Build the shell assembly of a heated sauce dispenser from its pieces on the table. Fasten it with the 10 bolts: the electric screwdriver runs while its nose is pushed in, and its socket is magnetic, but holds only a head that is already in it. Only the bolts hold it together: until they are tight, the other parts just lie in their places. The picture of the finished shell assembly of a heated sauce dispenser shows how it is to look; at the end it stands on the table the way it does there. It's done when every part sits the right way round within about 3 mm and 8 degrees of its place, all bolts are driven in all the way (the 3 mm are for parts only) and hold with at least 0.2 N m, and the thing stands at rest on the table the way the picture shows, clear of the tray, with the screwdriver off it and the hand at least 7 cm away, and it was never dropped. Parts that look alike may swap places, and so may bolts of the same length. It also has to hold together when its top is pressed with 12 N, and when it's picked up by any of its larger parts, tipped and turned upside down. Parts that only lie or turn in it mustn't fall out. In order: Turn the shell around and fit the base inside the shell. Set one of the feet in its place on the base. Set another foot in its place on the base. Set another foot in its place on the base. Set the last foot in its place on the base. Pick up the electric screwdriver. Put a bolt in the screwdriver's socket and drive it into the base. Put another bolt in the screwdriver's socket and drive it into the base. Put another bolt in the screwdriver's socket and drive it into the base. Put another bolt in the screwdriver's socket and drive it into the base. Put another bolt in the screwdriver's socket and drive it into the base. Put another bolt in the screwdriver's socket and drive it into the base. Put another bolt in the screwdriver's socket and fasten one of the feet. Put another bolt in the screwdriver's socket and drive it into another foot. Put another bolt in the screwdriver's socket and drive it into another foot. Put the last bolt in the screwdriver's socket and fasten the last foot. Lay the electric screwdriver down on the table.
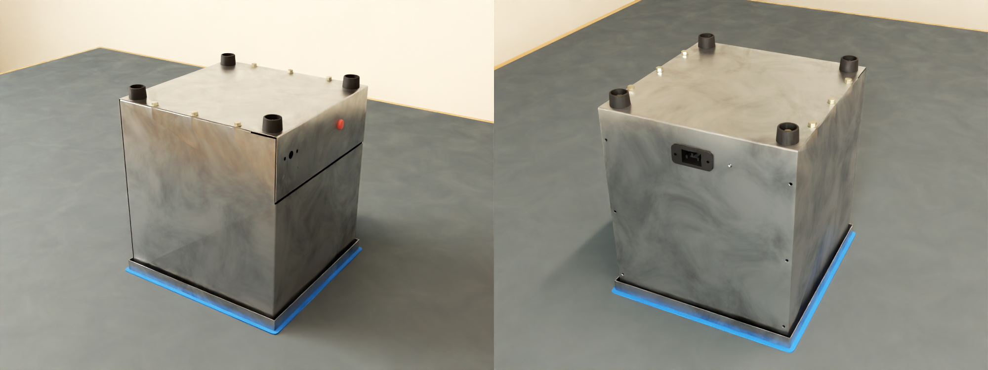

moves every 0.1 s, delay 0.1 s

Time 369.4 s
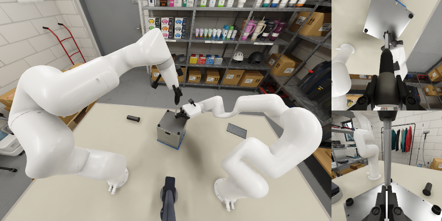C547 R517639370409504459459500591002e623583317 L516589369543590503497499600034e427560285

L500500500
hold
hold
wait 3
L500502500
L500498500
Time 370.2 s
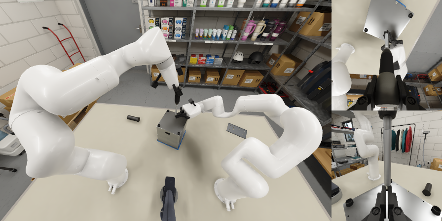C547 R517638370409504459459500591002e623583317 L516588369543590502497499600034e427560285

L500494499
L500494497
L501496497
L501500497
L500503499
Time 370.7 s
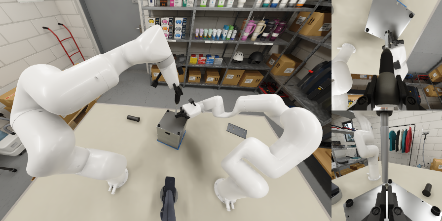C547 R517638370409503459459500591002e624583317 L516587368542591502497500600034e428560285

L500504500
L500504500
L500503500
L500501500
L500497500
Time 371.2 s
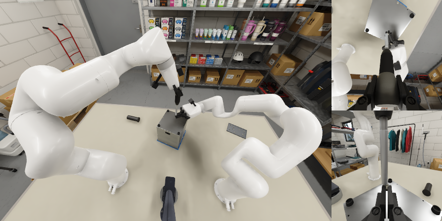C547 R517638370409504460460500591002e624583317 L516588368543590502497499600034e427560285

L500493500
L499492502
L499494504
hold
L500499501
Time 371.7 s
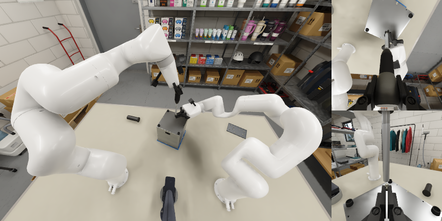C547 R517638370409503459459500591002e624583317 L516586369542591502497500600034e428560286

hold
hold
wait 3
L500501500
L500503500
L500506500
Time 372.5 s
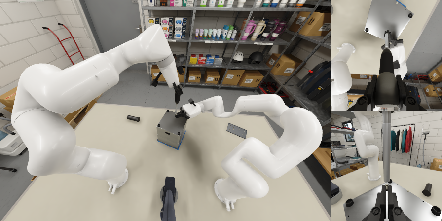C547 R517638370409503459459500591002e624583317 L516586369542591502497500600034e428560286

L500506500
L500507499
L500507499
L500507500
hold
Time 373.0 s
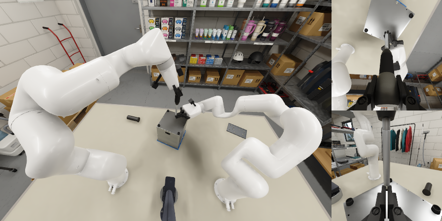C547 R518639370409504460460500591002e624583317 L516589369543590502497499600034e427560285

hold
hold
L500502500
L500500500
L500501501
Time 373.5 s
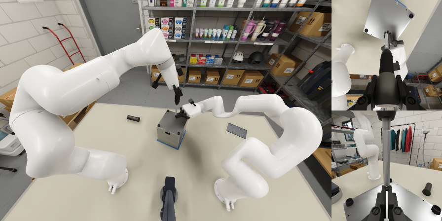C547 R517638370409504460460500591002e623583317 L516588369543590502497499600034e427560285

hold
hold
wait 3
L500499500
L500495500
L500493500
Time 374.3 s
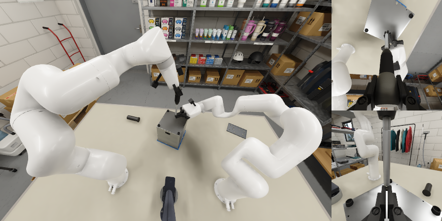C547 R517638370409503459459500591002e624583317 L516588369542591502497500600034e428560286

L500493500
L499495500
hold
hold
hold
